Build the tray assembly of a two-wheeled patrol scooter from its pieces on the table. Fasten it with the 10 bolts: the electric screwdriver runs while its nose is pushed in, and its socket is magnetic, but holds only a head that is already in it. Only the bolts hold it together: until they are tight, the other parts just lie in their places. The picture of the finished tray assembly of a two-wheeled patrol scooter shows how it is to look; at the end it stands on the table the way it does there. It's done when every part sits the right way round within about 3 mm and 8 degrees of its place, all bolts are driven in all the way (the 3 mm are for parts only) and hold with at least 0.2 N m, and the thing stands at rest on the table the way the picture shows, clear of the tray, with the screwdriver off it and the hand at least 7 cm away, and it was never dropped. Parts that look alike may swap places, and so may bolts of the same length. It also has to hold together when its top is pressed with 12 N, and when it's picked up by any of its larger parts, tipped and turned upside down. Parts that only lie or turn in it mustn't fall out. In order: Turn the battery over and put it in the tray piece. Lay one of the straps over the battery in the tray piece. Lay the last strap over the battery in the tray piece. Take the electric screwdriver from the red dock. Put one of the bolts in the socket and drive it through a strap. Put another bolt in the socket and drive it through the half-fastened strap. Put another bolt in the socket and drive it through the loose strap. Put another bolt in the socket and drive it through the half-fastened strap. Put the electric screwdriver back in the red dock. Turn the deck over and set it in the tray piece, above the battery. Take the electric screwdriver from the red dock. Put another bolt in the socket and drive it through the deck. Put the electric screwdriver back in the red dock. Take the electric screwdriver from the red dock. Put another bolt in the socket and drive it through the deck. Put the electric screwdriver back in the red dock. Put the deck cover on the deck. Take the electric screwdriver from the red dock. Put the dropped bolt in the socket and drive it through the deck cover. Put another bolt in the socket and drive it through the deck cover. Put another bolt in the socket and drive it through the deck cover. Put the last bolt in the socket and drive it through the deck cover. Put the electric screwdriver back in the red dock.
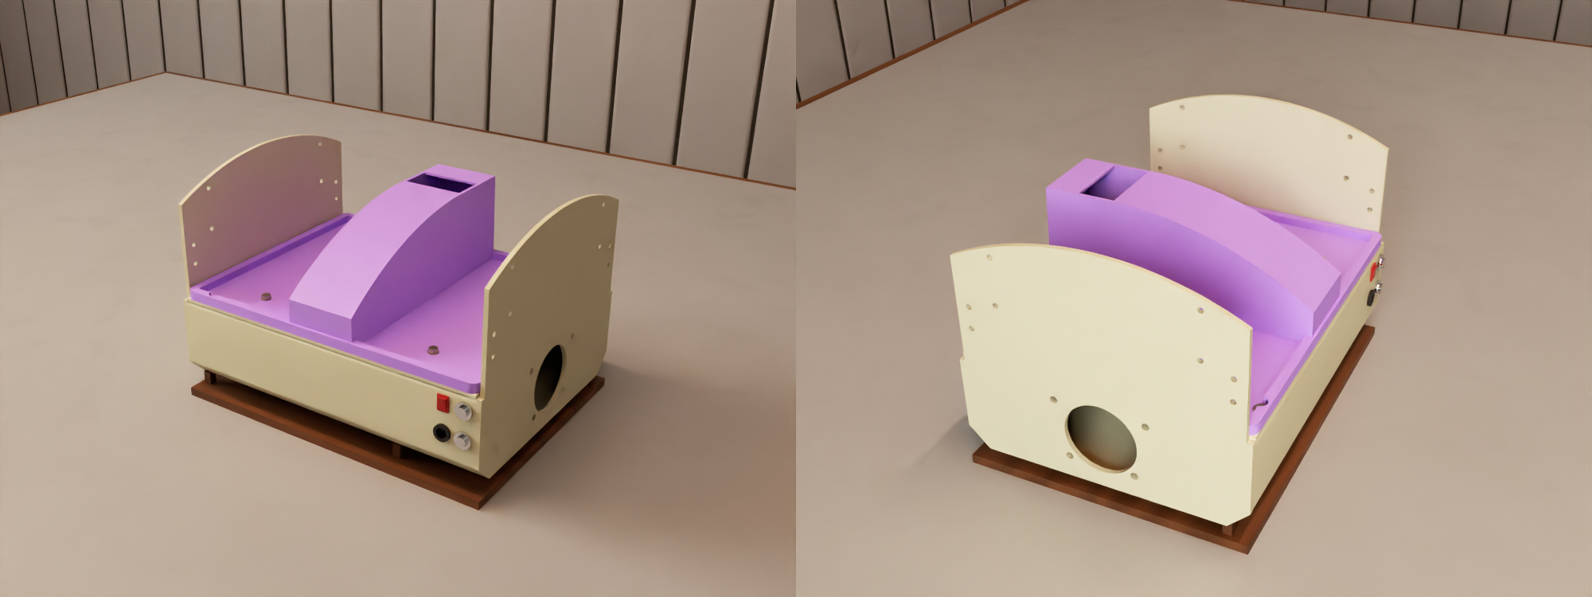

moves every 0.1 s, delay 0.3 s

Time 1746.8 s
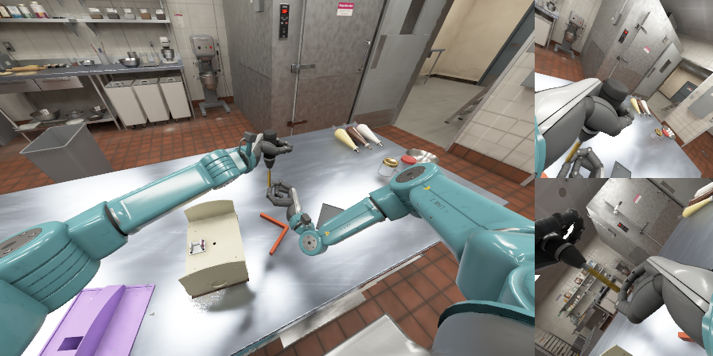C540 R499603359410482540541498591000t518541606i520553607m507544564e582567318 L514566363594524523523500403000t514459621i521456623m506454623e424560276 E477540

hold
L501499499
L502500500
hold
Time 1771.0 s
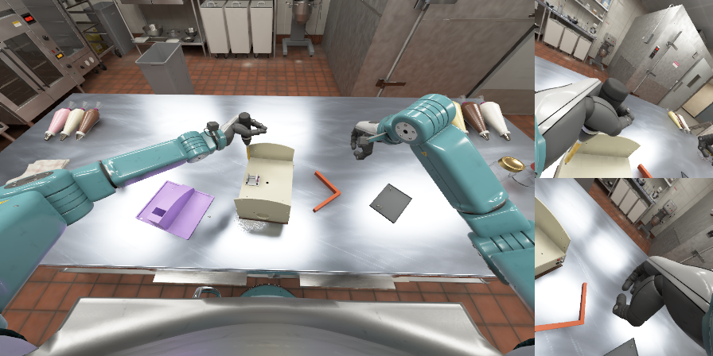C554 R566599345500600500502500600002t518534606i518560608m506544574e607582268 L496594366597524504504502400000t514458621i521456623m506454623e401571289 E501554

L500501500
L500501501
hold
L500500500
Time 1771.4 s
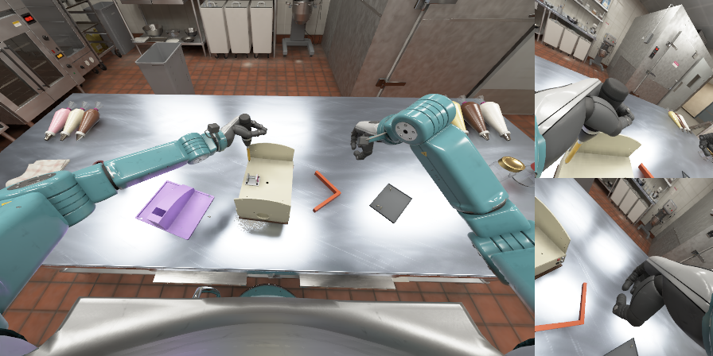C554 R566599345500600500502500600002t518534606i518560608m506544574e607582268 L496595366597524504504502400000t514459621i521456623m506454623e402572289 E501554

L500501500
hold
L499501500
L499502500
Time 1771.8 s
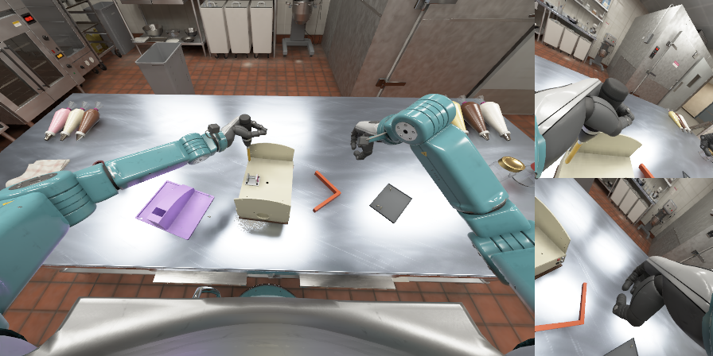C554 R566599345500600500502500600002t518534606i518560608m506544574e607582268 L496596367597524504504502400000t514459621i521456623m506454623e402572289 E501554

L499503500
L500499500
hold
hold
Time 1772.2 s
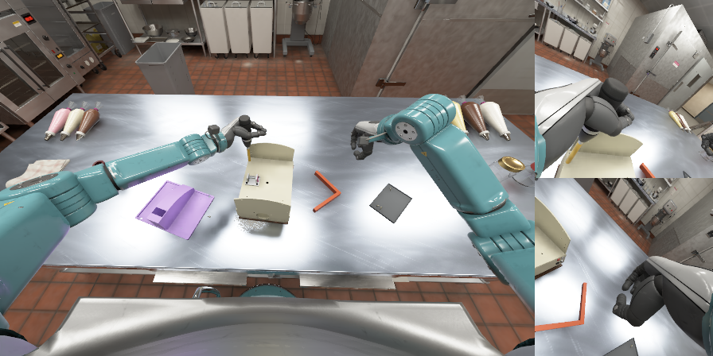C554 R566599345500600500502500600002t518534606i518560608m506544574e607582269 L496597367597524504504502400000t514458621i521456623m506454623e402572289 E501554

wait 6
L500501499
L500504499
L500506500
L499507500
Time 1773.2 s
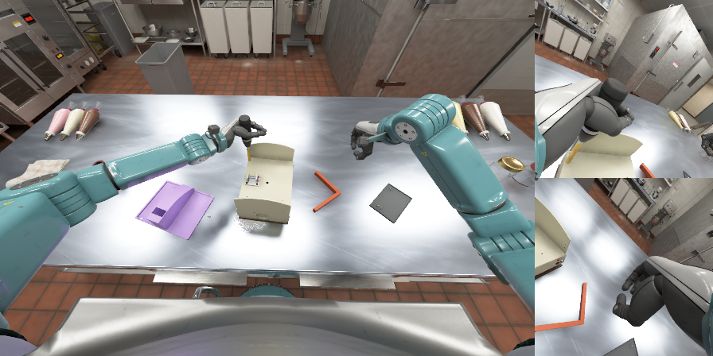C554 R566599345500600500502500600002t518534606i518560608m506544574e607582268 L496597367597524504504502400000t514459621i521456623m506454623e402572289 E501554

L499506500
hold
L500506500
L500506500500501499500
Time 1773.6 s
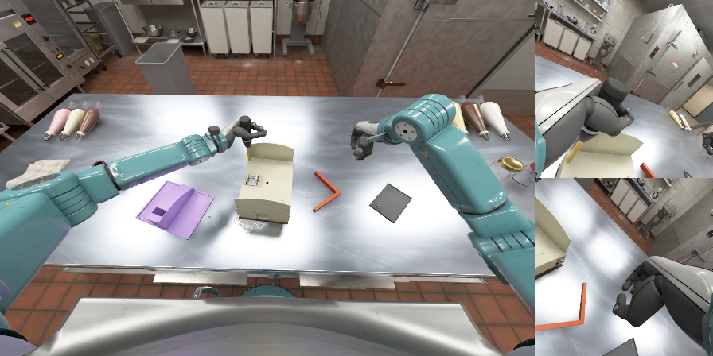C554 R566599345500600500502500600002t518534606i518560608m506544574e607582269 L496598367597525504504502400000t514458621i521456623m506454623e402572290 E501554

hold
hold
L499506500
hold
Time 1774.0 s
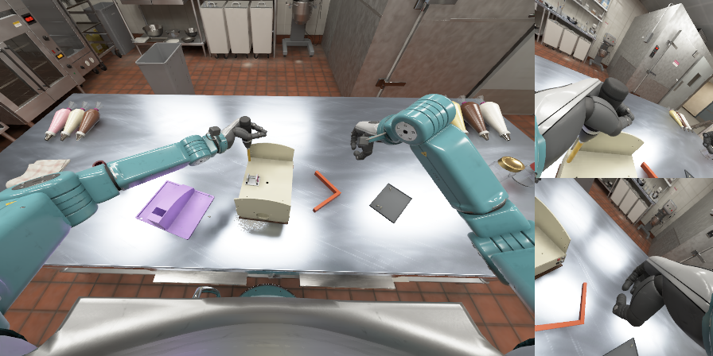C554 R566599345500600500502500600002t518534606i518560608m506544574e607582269 L496598367597525504503502400000t514458621i521456623m506454623e402572290 E501554

L499506500
L500506499499501499500
hold
L499506500
